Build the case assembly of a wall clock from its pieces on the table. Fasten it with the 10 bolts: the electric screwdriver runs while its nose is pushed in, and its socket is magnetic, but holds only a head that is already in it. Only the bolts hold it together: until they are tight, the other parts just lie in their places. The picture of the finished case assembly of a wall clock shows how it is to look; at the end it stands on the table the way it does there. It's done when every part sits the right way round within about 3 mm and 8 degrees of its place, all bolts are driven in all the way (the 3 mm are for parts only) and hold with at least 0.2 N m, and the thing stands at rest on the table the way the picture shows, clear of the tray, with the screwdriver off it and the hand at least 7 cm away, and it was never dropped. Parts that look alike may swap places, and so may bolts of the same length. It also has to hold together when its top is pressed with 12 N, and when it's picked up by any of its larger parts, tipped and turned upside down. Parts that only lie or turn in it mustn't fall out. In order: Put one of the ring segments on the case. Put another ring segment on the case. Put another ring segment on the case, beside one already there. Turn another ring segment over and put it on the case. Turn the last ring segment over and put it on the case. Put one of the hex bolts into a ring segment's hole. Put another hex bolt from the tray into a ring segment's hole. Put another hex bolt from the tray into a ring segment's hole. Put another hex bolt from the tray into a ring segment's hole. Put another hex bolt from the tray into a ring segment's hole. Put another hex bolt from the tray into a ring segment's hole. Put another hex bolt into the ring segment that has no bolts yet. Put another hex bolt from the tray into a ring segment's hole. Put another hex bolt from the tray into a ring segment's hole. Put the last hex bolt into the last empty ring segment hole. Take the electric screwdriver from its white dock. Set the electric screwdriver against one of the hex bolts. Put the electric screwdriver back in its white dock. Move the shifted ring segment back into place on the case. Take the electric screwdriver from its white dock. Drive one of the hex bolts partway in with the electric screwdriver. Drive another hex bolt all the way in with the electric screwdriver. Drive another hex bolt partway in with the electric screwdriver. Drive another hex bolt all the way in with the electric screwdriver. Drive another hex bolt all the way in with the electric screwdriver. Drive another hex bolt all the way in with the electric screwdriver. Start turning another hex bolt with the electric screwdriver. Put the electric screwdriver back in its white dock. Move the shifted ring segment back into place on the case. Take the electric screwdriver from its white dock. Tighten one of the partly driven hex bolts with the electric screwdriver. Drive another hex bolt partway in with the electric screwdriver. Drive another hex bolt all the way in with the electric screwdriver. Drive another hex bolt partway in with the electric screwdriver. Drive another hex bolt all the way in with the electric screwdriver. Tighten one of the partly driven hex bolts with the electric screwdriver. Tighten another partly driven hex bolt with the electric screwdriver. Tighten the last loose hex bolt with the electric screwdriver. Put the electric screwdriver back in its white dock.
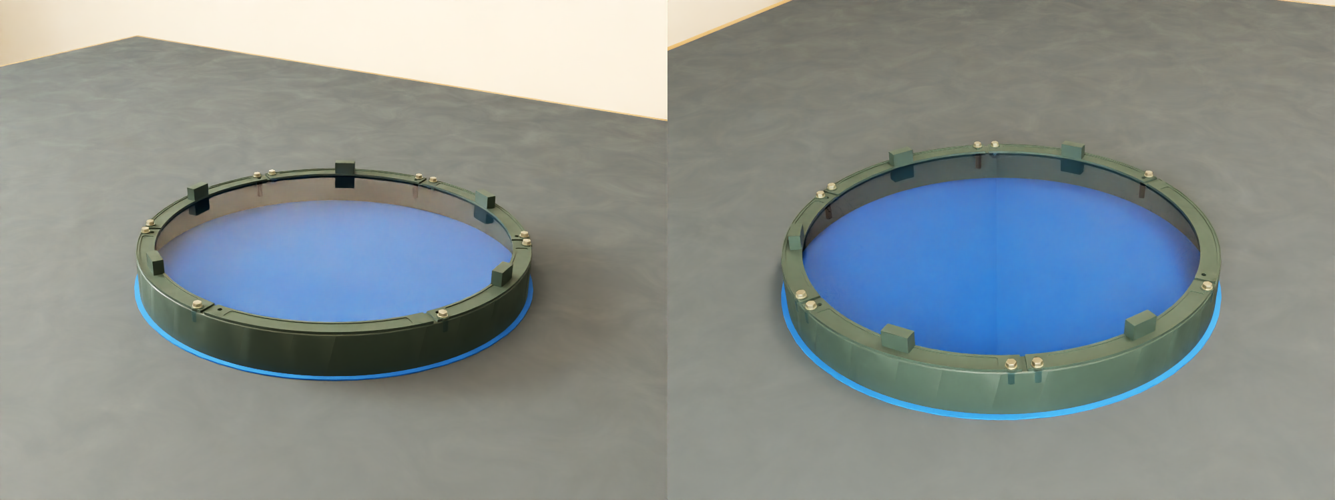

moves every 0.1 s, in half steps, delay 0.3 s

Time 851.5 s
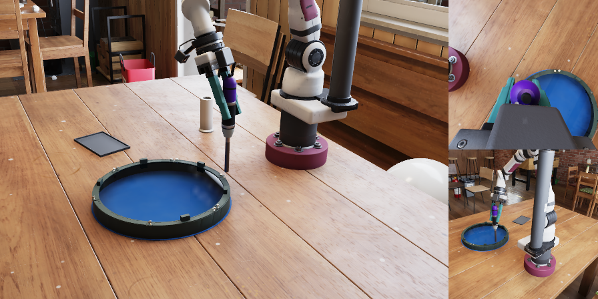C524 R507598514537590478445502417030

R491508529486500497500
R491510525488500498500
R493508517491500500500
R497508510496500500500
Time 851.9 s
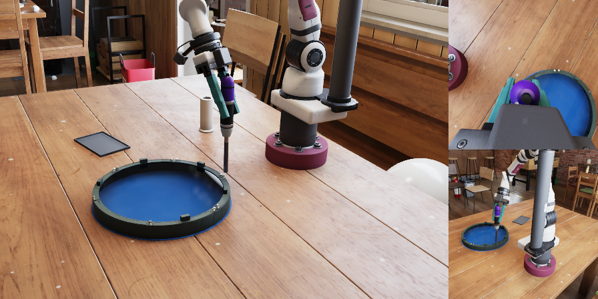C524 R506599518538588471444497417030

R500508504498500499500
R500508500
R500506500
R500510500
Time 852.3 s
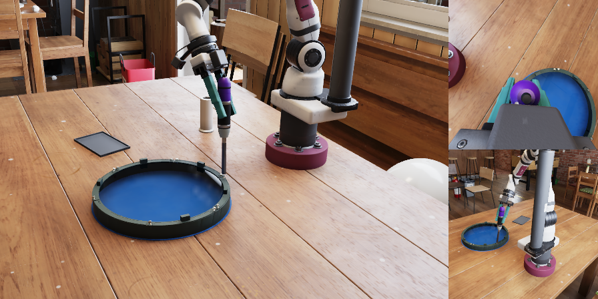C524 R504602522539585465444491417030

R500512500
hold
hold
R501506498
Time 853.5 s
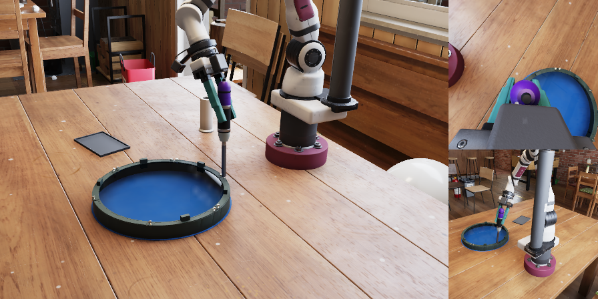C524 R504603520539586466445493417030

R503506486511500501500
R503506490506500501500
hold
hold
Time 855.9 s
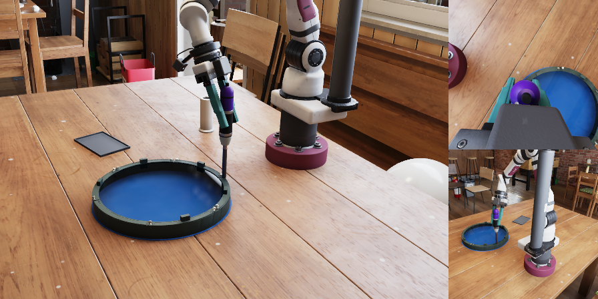C524 R505604516536591479445502417030

hold
hold
hold
R500502500
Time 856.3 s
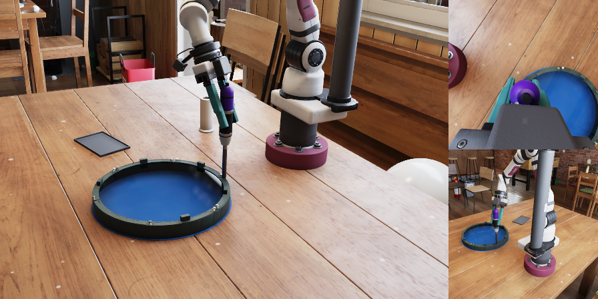C524 R505604516536591479445502416030

R500498500
R500496500
hold
R500498500
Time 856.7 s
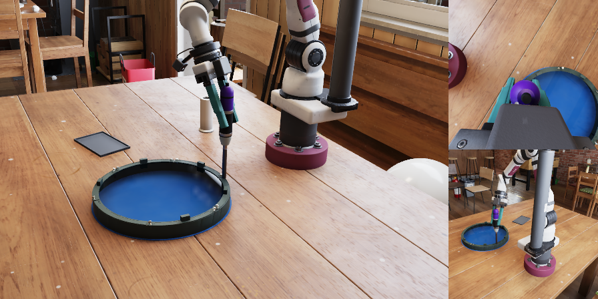C524 R505604516536591479445502416030

hold
hold
hold
hold
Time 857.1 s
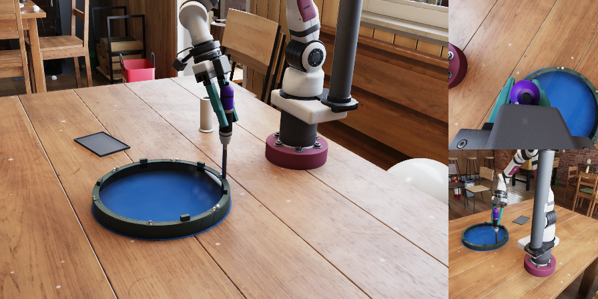C524 R505603516536591479445502416030

hold
hold
hold
hold
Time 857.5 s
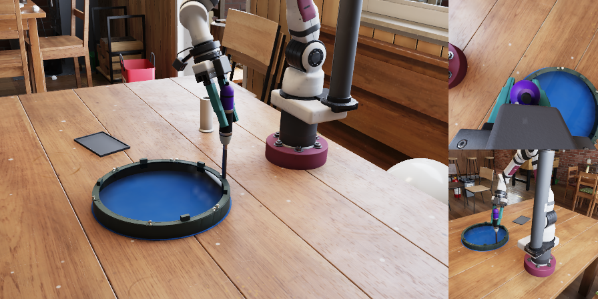C524 R505603516536591479445502416030

hold
hold
hold
hold
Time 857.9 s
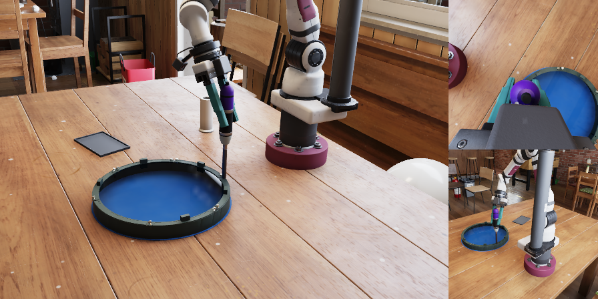C524 R505603516536591479445502416030

hold
hold
hold
hold
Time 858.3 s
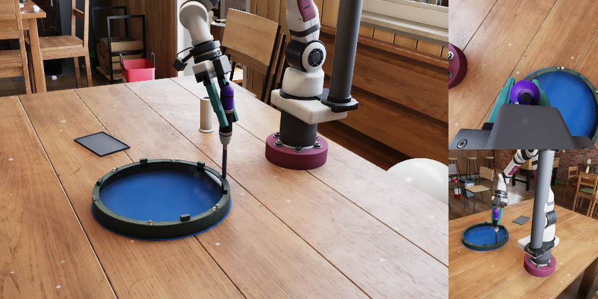C524 R505603516536591479445502416030

hold
hold
hold
hold
hold
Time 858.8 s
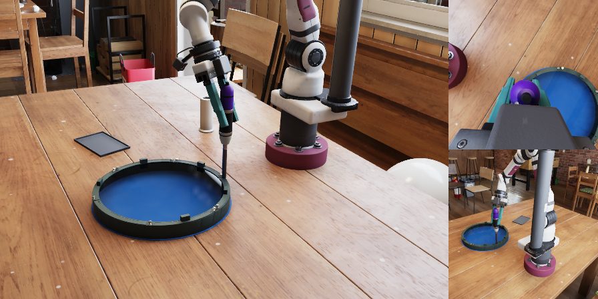C524 R505603516536591479445502416030

R500486500
R500464500
R499454497500502500500
R498462495500504500500
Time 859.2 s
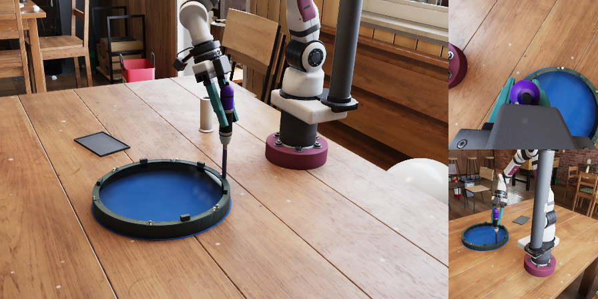C524 R505603516536591479445502416030

R499474486501506498500
R498486474502508501500
R497494455501514503500
R494500435501524503500
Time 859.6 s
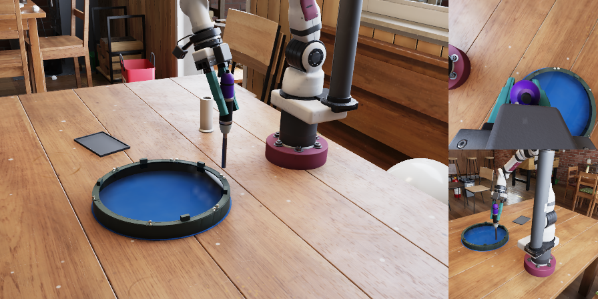C524 R505596515536591478444502417030

R493502421501532503500
R491502416499540502500
R489500415497542501500
R491500416494542499500
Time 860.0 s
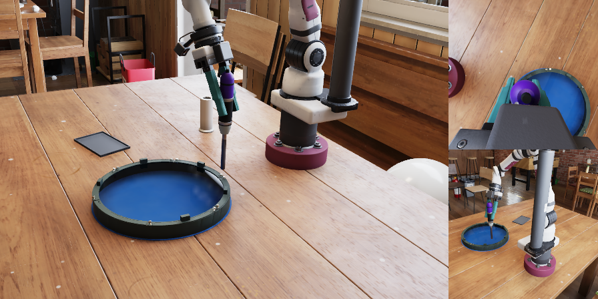C524 R504594506532592476435503424030

R493502425494536499500
R493504442494526499500
R496508461496516498500
R500514479498510499500
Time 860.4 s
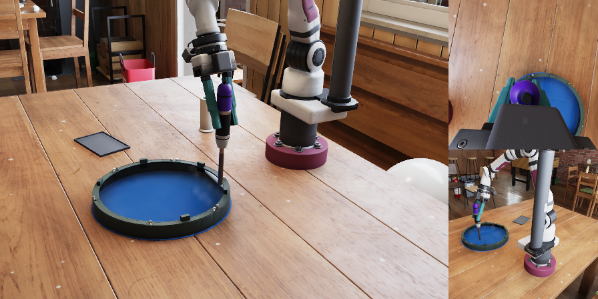C524 R503595488524592468416503446030

R500514491
R498510499
hold
hold
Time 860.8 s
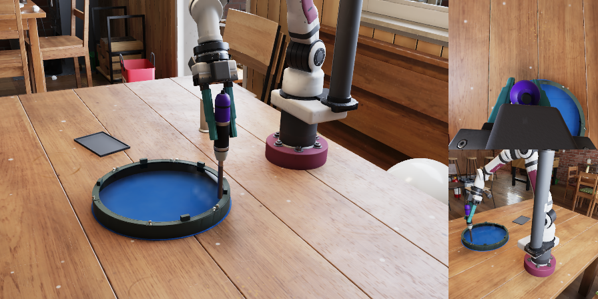C524 R502597478520591463409503458030

R500498500
hold
hold
hold
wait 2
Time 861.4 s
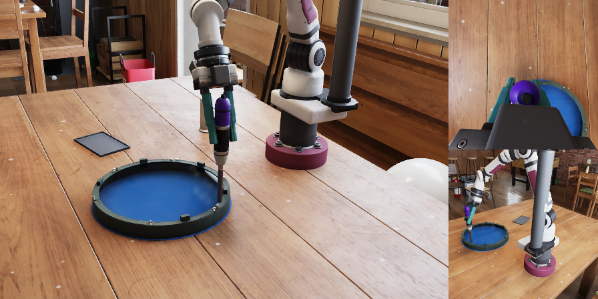C524 R502599478519591463409502458030

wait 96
R496500503499500497500
R491500504498500495500
R483502507499502490500
R477504508499500486500
R477508508499500486500
R482508508499500488500
R488506505499500493500
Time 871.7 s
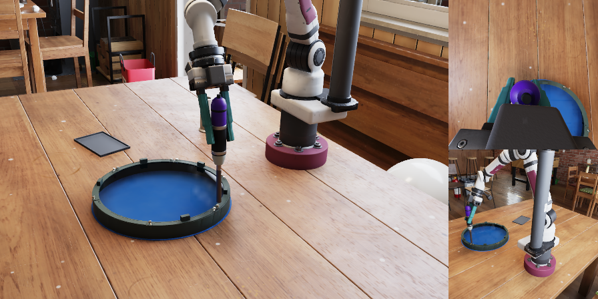C524 R500599479523590462409506459030

R494506503
R497506501501502498500
R499506502
R500508500500500500500
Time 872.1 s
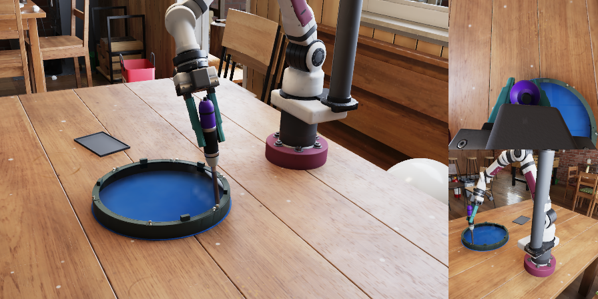C524 R496601481531587461410514458030

R502510501
R500510500501500498500
R497508501500500496500
R497508501
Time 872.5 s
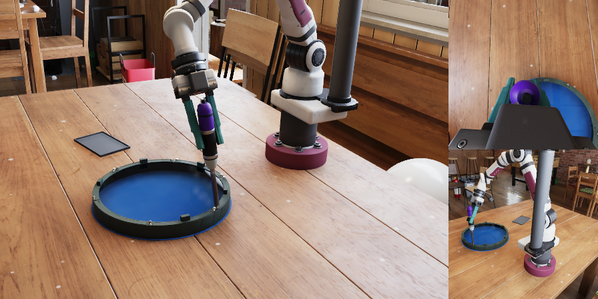C524 R496602481532587461410514459030

R496506500500500496500
hold
hold
R507504499500500504500
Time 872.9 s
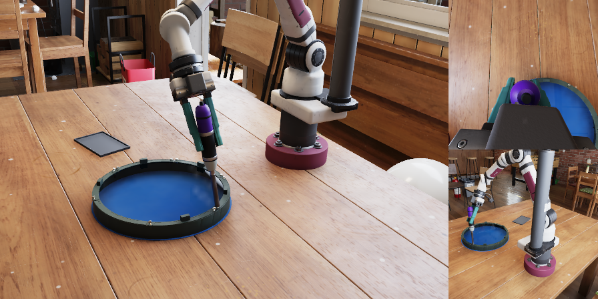C524 R495603481534586461410516459030

R514502499501500510500
R519500499501500514500
R522502498502500517500
R522504498503500515500
